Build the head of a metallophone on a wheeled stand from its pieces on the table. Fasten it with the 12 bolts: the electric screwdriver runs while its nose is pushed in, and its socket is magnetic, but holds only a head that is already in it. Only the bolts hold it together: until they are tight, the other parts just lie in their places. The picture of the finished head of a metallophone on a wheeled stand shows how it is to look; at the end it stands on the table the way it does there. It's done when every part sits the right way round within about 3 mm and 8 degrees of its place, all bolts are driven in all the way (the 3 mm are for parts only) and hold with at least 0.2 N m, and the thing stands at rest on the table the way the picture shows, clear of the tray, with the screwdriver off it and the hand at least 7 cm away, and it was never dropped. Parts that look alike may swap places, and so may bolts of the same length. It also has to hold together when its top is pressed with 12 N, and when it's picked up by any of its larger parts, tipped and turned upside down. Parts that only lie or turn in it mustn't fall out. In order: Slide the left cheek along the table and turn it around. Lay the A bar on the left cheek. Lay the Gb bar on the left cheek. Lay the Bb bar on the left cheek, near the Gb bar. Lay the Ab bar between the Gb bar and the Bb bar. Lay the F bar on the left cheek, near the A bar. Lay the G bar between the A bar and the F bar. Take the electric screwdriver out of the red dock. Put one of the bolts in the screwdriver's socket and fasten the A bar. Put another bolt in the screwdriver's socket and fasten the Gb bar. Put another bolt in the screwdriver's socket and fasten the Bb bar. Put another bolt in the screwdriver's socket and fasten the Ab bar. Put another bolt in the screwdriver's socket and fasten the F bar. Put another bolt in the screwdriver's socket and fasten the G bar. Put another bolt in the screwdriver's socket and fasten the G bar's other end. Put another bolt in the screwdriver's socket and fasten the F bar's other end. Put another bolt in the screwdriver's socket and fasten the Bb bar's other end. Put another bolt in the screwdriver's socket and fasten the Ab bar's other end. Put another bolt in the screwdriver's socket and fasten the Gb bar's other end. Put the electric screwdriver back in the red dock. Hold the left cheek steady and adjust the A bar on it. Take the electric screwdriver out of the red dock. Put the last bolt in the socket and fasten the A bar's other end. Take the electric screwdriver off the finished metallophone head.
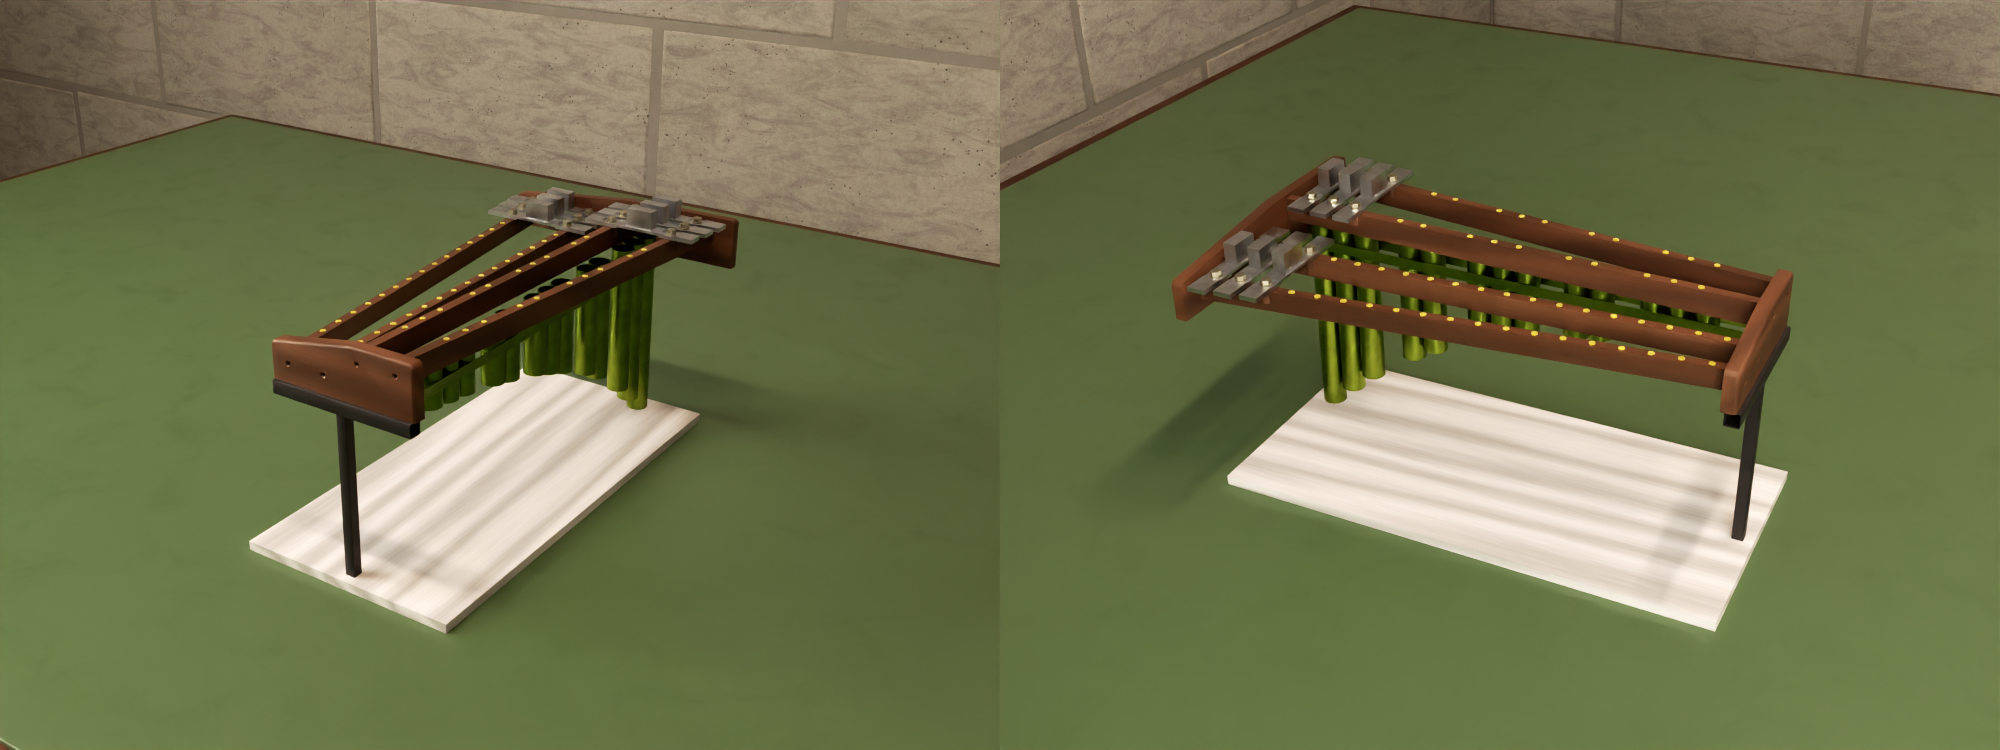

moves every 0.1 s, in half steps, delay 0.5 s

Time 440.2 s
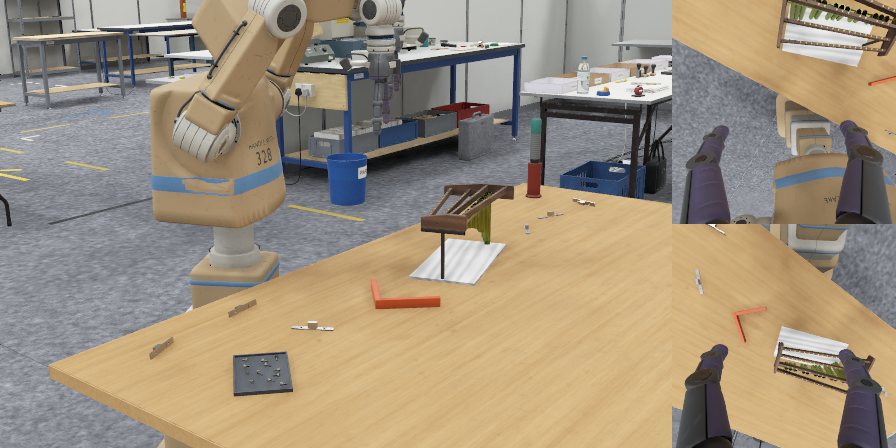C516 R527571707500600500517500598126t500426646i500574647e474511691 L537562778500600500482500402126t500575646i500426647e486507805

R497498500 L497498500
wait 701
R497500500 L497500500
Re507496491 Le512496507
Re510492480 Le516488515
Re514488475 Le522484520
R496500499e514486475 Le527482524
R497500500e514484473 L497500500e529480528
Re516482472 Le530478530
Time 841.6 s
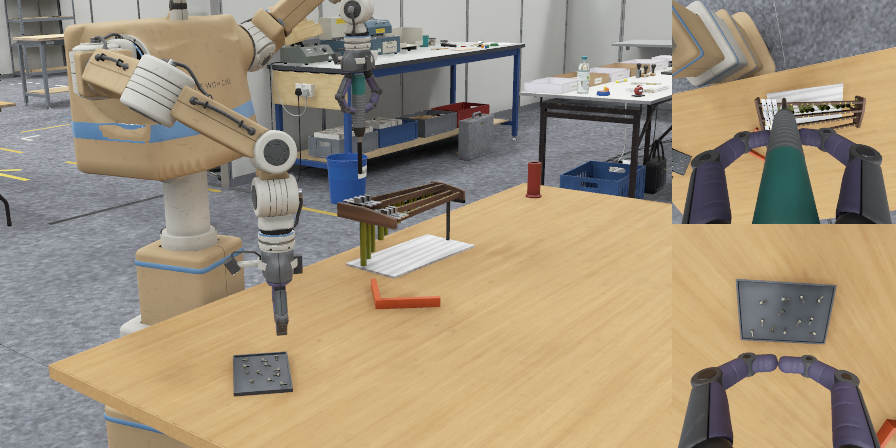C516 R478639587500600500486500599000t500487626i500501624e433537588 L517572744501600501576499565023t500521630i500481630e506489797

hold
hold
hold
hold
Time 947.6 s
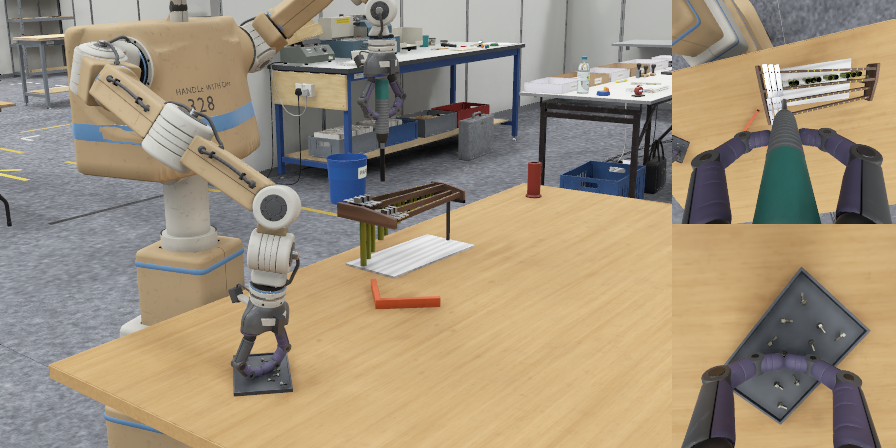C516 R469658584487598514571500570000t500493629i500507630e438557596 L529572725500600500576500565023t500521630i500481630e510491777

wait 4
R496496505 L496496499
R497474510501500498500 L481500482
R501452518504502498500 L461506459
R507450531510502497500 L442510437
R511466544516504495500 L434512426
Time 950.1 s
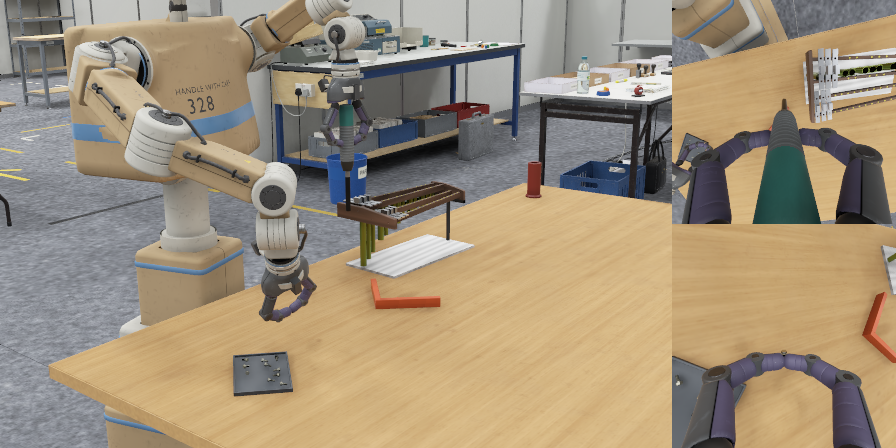C516 R481643624505580560581461544000t500493629i500506630e431558591 L509582701500600500576500565023t500521630i500481630e509496754

R516490555524516501500
R514490557524516501500
R516490558524518501500
R516488558524518501500e486530512
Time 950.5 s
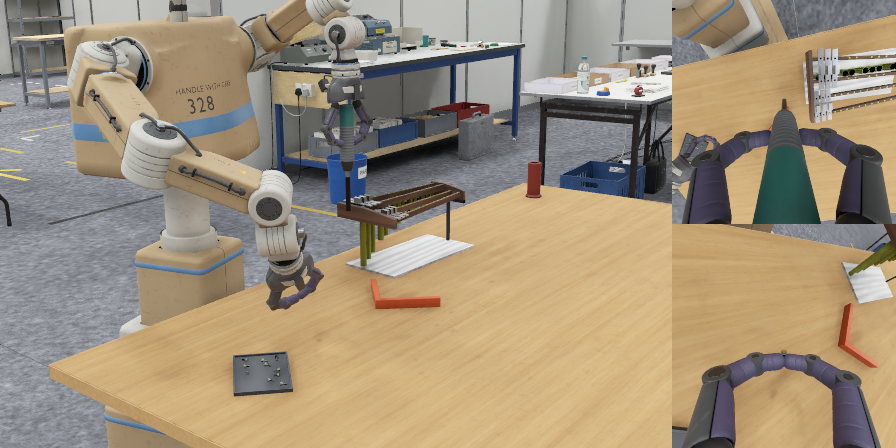C516 R485641635512569572585455529000t500493629i500506630e429564592 L509582701500600500576500565023t500521630i500481630e509496754

R516488558524518501500
R516488558524518501500
R514488557524520501500
R514486557523520503500
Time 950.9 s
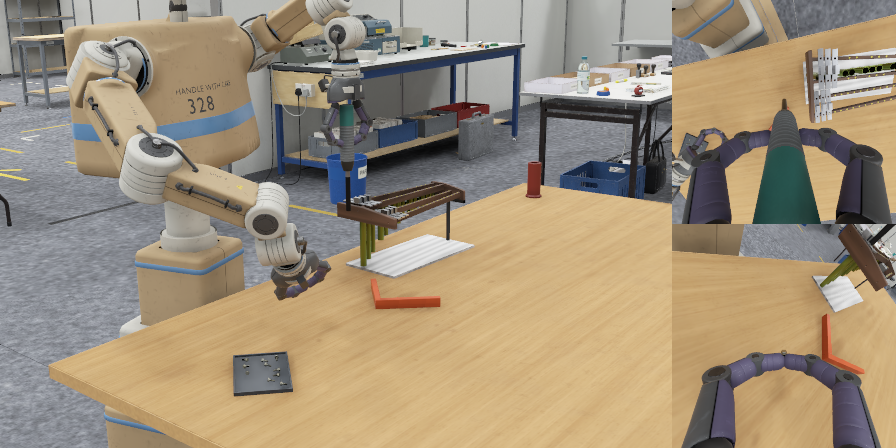C516 R489639647521556581588453510000t500493629i500506630e426571594 L509582701500600500576500565023t500521630i500481630e509496754

R514486557525520504500
R516486558525520504500
R516488558525522504500
R518488562524522506500
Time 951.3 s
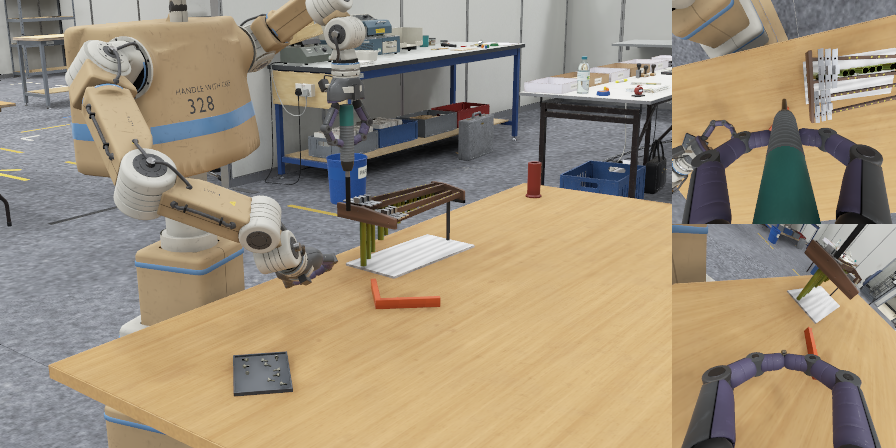C516 R493637657530543585588454493000t500493629i500506630e422578597 L509582701500600500576500565023t500521630i500481630e509496754

R518488562525522507500
R517488559524522506500
R516490558524522506500
R515490559525522507500
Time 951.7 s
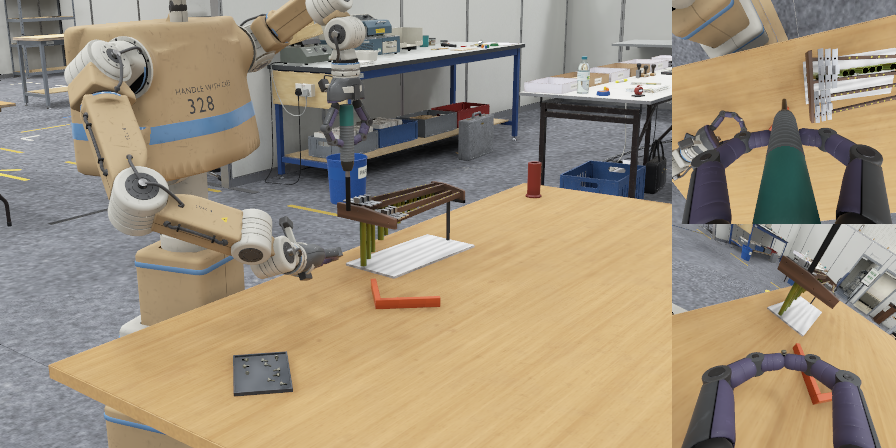C516 R497634671542528586587462470000t500493629i500506630e417587603 L509582701500600500576500565023t500521630i500481630e509496754

R515488559525524507500
R514488557522524507500
R516488558522524507500
R516488561524524508500
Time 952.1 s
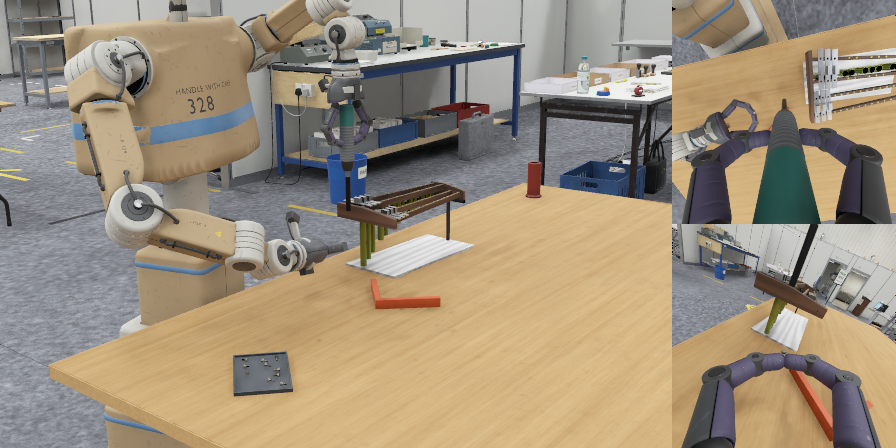C516 R501632681553517583584471453000t500493629i500506630e413595612 L509582701500600500576500565023t500521630i500481630e509496754

R515488559522524507500e487522569
R512490553521522506500
R506492535514514505500
R502496514
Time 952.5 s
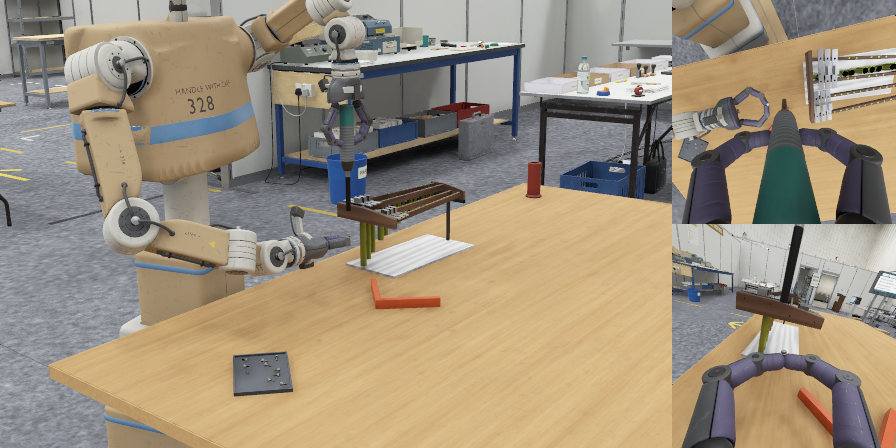C516 R505630693565506576575486436000t500493629i500506630e409603625 L509582701500600500576500565023t500521630i500481630e509496754

R499496502500502500500
R498498499
hold
hold
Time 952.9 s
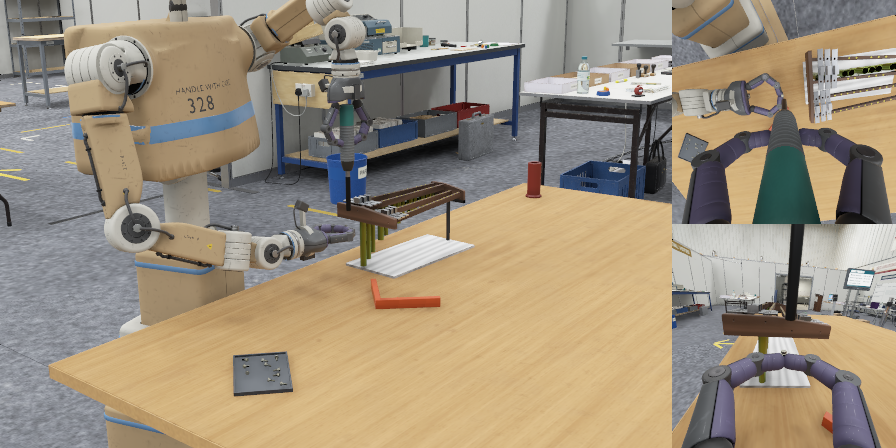C516 R508628703575500566566500425000t500493629i500506630e406606638 L509582701500600500576500565023t500521630i500481630e509496754

hold
hold
hold
hold
hold
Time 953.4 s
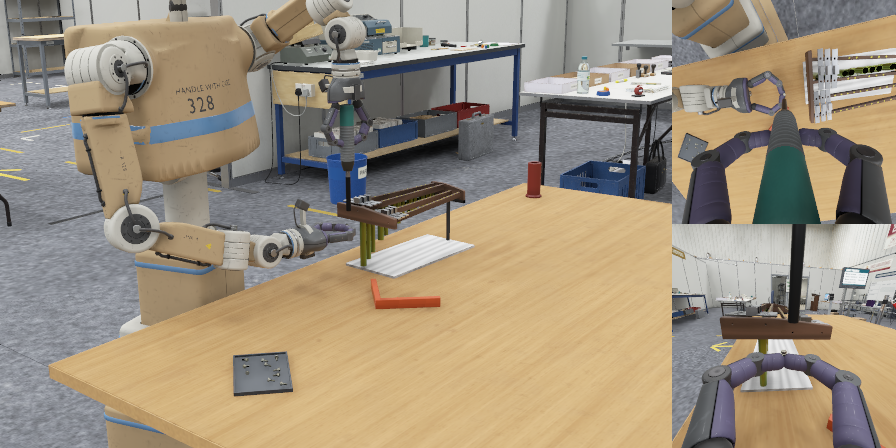C516 R508628703576500565565500424000t500493629i500506630e406606638 L509582701500600500576500565023t500521630i500481630e509496754

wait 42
Ri500491494
hold
hold
hold
hold
hold
hold
hold
hold
hold
L494508505
L490522510
L491528508
L495526506
L498516503
R499496502
hold
hold
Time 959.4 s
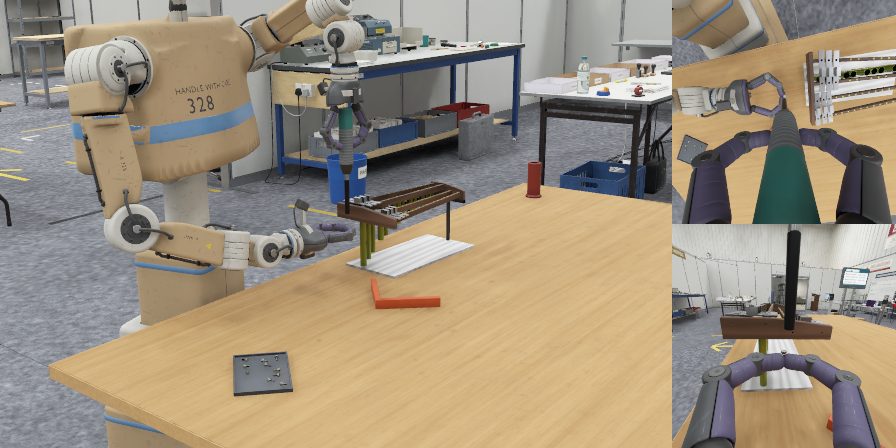C516 R508628703576500565565500424000t500493629i500506630e406606638 L508587702500600500576500565023t500521630i500481630e511498754

hold
hold
hold
hold
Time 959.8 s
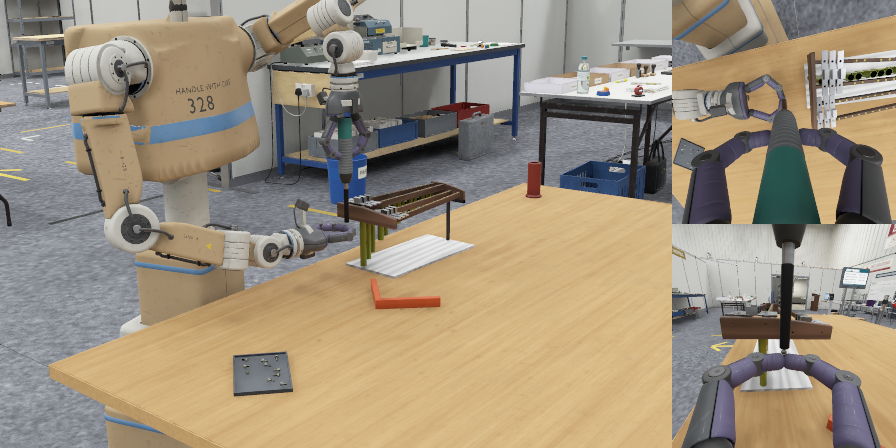C516 R508628704576500565565500424000t500493629i500506630e406606638 L508589703500600500576500565023t500521630i500481630e511500754

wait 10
L499498502
L499500502
L499502502
L498502503
L498500503500510500500
L499498502500526500500
L497496500500538500500
L497496500500540500500
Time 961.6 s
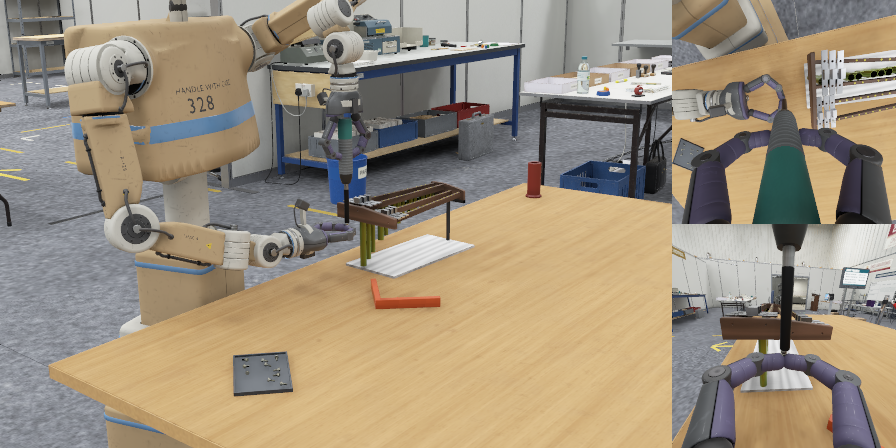C516 R508628704576500565565500424000t500493629i500506630e406606638 L508590703500600500576500565023t500521630i500481630e512500754

L497496500501540498500e491490495
L497496500501540498500
L496496502498540499500
L498496503498540499500
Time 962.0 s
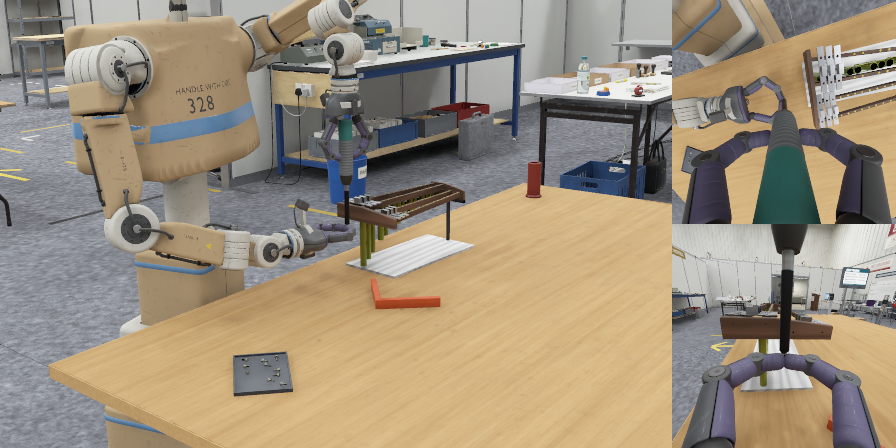C516 R508628704576500565565500424000t500493629i500506630e406606638 L508590703500600500586500552023t500521630i500481630e511500754

L498496503500540500500
L499498502500540500500
L497498500500540500500
L497496500500538500500
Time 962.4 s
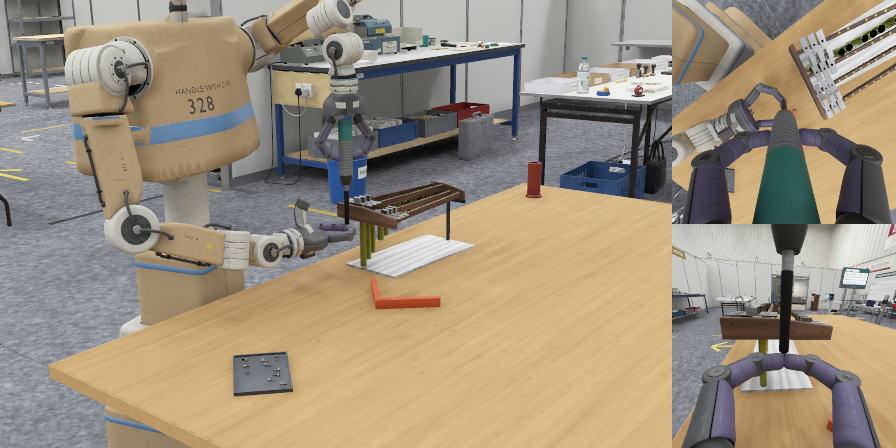C516 R508628704576500565565500424000t500493629i500506630e406607638 L508590702500600501597500524023t500521630i500481630e510498753

L497496500500540500500e492490494
L499496502500540500500
L498494503500540500500
L498494503500540500500
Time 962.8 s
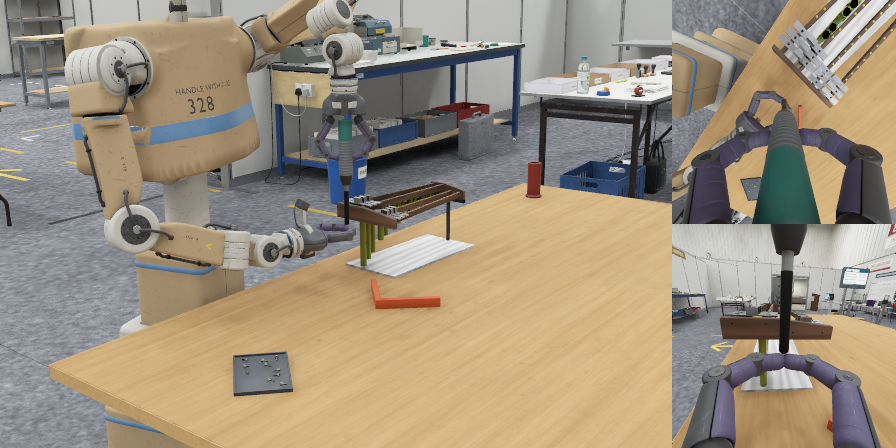C516 R508628704576500565565500424000t500493629i500506630e406607638 L508591703500600500600500495023t500521630i500481630e509498753

Rt500505497 L497494500498540499500
L497496500498540499500
L497496500501530498500
hold
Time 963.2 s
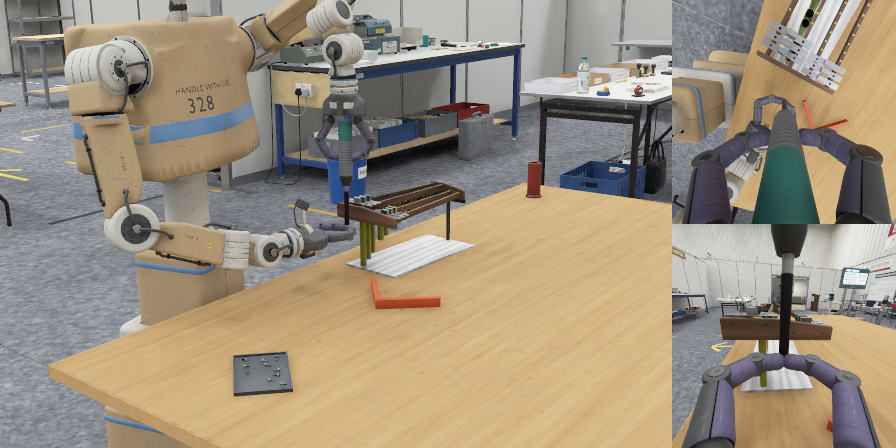C516 R508628704576499565565500424000t500493629i500506630e406606638 L507591703500600500594500467023t500521630i500481630e508496753

L499494502500502500500
hold
hold
hold
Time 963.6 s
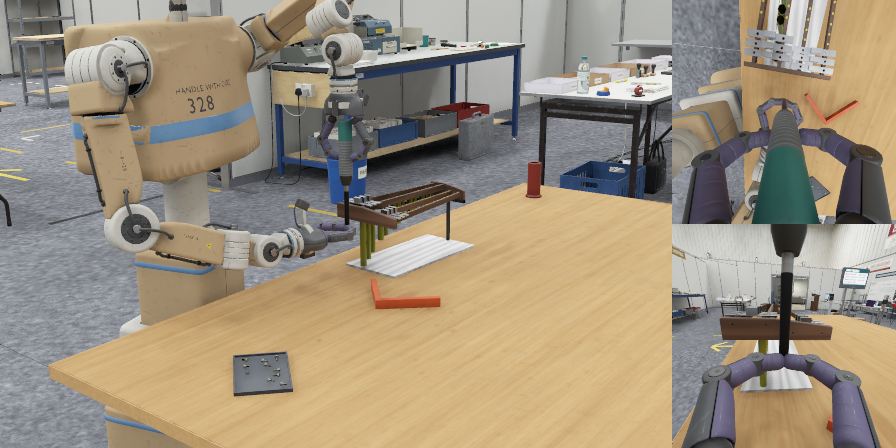C516 R508628704576500565565500424000t500493629i500506630e406606638 L507591703501600500582500443023t500521630i500481630e507495752

hold
hold
Li500521488
L497496500t500487493
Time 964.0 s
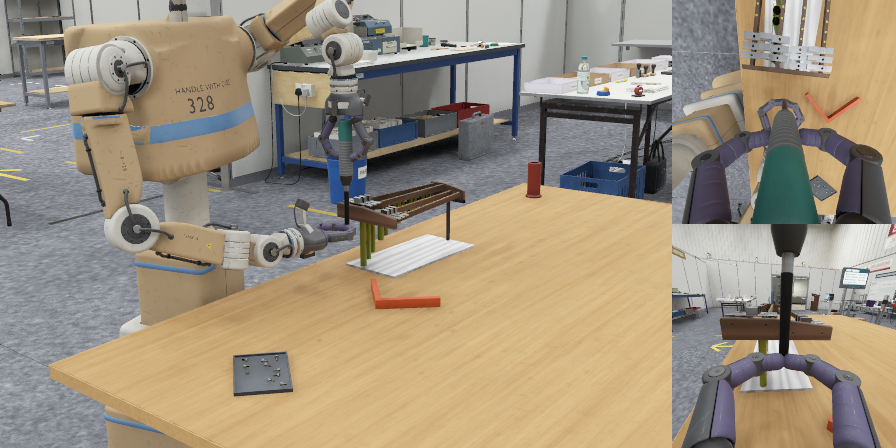C516 R508628704576500565565500424000t500493629i500506630e406606638 L507591703500600500581500442023t500521630i500481630e507495753

Ri500492494
Rt500502499i500496498
R497498500t500499500i500501500
Rt500497500i500502500
Rt500495500i500505500
Ri500506500
Rt500497500 L499498502
hold
Rt500499501
hold
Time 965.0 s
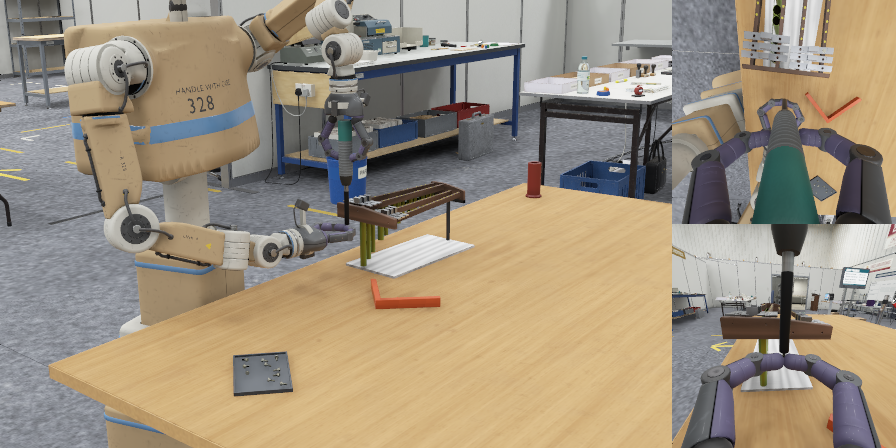C516 R508628703576500565565500424001t500490629i500508630e405606638 L507591702500600500581500442023t500521630i500481630e507495752

hold
L496492502
L497490500
L497486500
L497482500
L499476502
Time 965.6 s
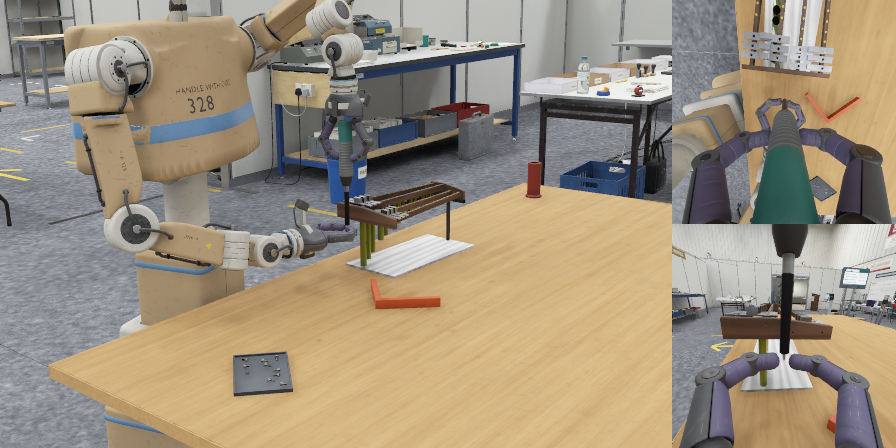C516 R508628704576500565565500424009t500487630i500513630e405606638 L507591702500600500581500442023t500521630i500481630e507495752

L500472500
L498470499
L497470500
L497476500
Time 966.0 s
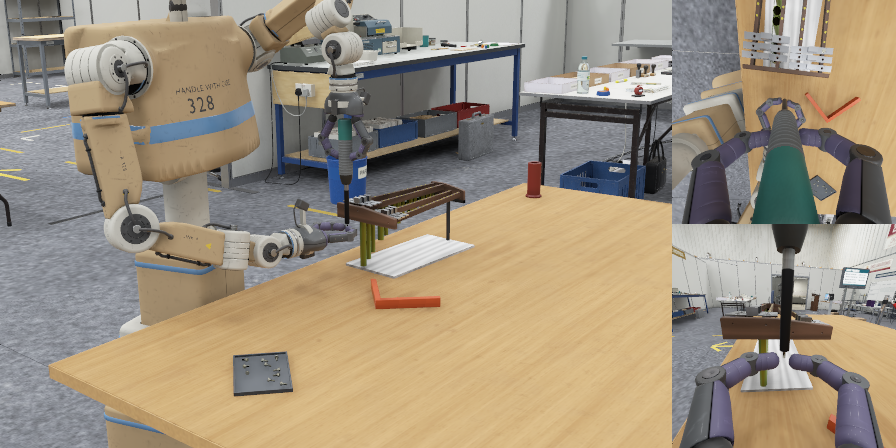C516 R508628704576500565565500424009t500487630i500513630e405606638 L507589702500600500581500442023t500521630i500481630e507494753

L499486502
L499494502
hold
hold
